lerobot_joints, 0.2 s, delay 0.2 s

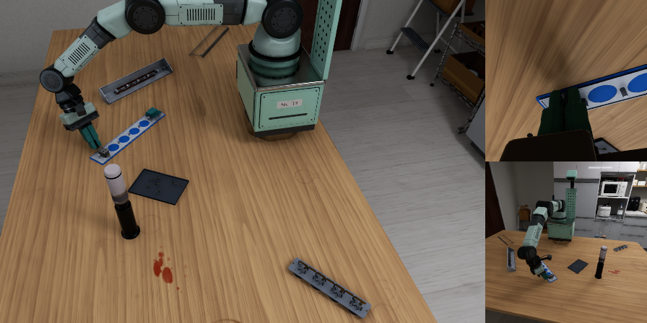R joints 0 79 -2 51 21 67 41, 582 23 28, -25 30 -92, -80 -60 2, 6. Camera 345 1025 859, -17 -70 -70, -98 22 2
{"j1.pos": 0.5, "j2.pos": 79.1, "j3.pos": -2.0, "j4.pos": 50.8, "j5.pos": 21.1, "j6.pos": 67.5, "j7.pos": 41.3, "grip.pos": 7}

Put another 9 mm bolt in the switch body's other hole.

{"j1.pos": 0.5, "j2.pos": 79.5, "j3.pos": -2.0, "j4.pos": 50.6, "j5.pos": 21.1, "j6.pos": 67.3, "j7.pos": 41.2, "grip.pos": 0}
